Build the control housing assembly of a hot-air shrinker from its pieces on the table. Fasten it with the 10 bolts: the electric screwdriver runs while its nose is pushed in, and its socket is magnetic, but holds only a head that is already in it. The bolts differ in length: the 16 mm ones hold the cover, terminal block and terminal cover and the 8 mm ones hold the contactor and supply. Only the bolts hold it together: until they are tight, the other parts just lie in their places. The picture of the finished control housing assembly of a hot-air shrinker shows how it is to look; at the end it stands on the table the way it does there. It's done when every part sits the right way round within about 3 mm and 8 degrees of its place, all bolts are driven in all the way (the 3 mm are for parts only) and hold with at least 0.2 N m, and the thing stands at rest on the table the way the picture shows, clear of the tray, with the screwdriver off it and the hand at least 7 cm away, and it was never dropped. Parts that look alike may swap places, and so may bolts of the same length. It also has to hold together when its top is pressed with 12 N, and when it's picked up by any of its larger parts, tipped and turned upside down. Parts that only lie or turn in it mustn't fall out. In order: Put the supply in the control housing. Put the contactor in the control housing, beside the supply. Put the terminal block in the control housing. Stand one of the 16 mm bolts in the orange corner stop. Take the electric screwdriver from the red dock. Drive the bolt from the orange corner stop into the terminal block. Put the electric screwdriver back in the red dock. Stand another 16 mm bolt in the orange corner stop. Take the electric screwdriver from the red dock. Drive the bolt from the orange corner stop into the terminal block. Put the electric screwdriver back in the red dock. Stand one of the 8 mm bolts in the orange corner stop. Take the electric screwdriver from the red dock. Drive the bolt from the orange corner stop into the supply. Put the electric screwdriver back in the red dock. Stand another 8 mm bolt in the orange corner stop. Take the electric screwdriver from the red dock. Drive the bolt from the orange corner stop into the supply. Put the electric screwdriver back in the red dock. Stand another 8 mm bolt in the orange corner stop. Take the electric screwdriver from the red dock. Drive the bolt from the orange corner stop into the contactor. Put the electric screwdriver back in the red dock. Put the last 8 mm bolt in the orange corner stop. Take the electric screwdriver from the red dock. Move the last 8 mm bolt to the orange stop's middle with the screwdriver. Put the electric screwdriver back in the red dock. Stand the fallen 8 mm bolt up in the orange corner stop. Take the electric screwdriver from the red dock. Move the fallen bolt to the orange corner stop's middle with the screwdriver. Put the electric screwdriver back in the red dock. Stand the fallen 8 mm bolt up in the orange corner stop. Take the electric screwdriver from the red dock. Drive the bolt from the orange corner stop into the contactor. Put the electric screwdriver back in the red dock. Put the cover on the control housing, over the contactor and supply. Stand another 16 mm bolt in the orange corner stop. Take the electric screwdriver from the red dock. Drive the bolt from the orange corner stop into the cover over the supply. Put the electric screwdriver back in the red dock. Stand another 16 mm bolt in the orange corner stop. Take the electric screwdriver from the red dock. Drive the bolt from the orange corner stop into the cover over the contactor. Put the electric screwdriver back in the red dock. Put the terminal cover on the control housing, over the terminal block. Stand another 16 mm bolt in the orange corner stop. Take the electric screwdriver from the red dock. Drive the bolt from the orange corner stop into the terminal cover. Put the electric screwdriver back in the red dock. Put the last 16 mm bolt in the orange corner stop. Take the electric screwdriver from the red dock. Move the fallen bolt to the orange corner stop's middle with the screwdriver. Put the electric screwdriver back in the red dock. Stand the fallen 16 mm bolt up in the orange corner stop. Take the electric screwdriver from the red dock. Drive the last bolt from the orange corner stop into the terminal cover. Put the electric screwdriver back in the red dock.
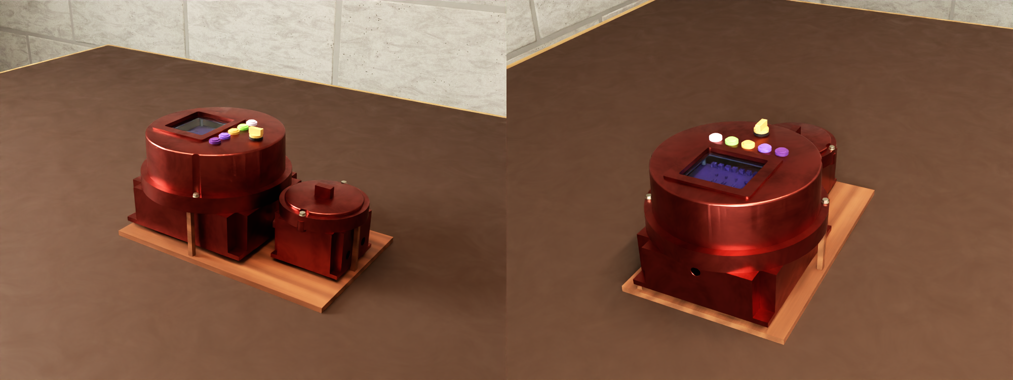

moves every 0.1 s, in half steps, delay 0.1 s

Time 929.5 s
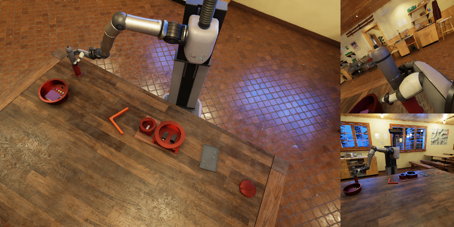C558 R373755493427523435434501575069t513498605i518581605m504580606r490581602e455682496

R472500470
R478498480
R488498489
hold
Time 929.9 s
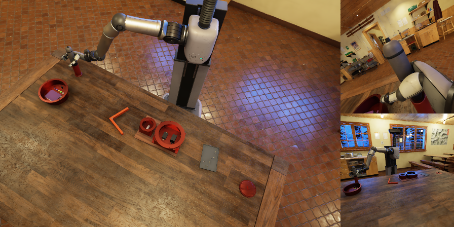C558 R368755488427523435434501575069t513498605i518581605m504580606r490581602e455684497

hold
Rt500507500i500493500m500493500r500492500
Rt500511500i500488500m500488500r500487500
Rt500511500i500489500
Ri500497500m500499500r500495500
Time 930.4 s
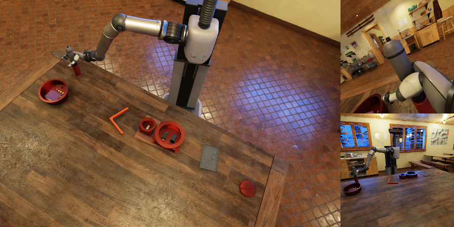C558 R368755488427523435434501575058t513504605i518574606m504574606r490575602e455685497

Rt501519498i500491499m500495499r500498500
Rt502529493i500484497m500491498
Ri500484497m500489498
Rt499487501i500506500m500502500
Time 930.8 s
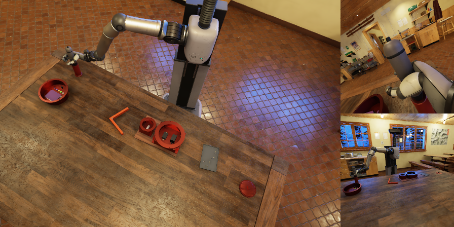C558 R368755488427523435434501575028t514523603i517562605m504566605r490569602e455685497

Ri500512502m500506501
hold
hold
hold
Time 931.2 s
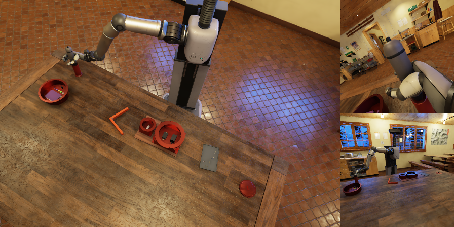C558 R368755488427523435434501575041t513513604i518567605m504568605r490569602e455685497

hold
hold
Rt500505500i500495500m500495500r500495500
hold
Rt500502500i500499500m500500501
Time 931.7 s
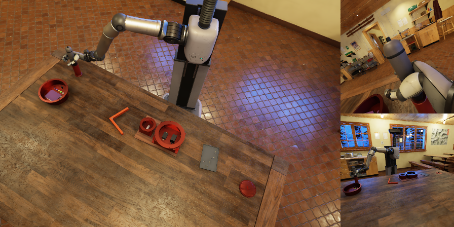C558 R368755488427523435434501575041t513512604i518566605m504566605r490566602e455685497

Rt500508499i500497500m500499500
Rt501516497i500492499m500497499r500496500
Rt502526493i500486497m500492498
Rt503529489i500482495m500489497
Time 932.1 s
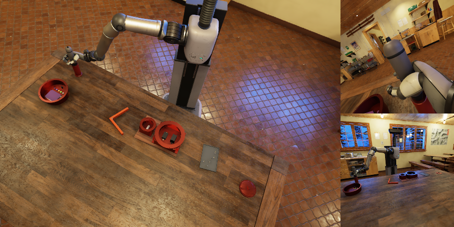C558 R368755488427523435434501575024t513524603i517559605m504563605r490562602e455685497

Rt502519493i500488496m500491498
Rt500503500i500496500m500495500r500497500
Rt499492505i500501502m500499502r500492500
Rt500497502i499498500m500499501
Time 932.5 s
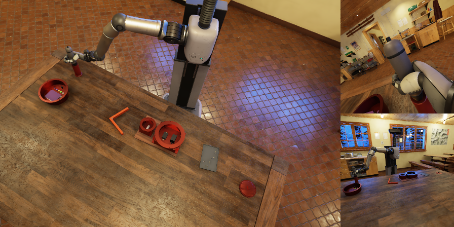C558 R368755488427523435434501575000t514542597i518549602m504553603r490560602e455685497

Rt500502500i499497499
Rt501511495i499492497m500496498
Rt502513493i500492497m500496498
Rt502512493i500491496
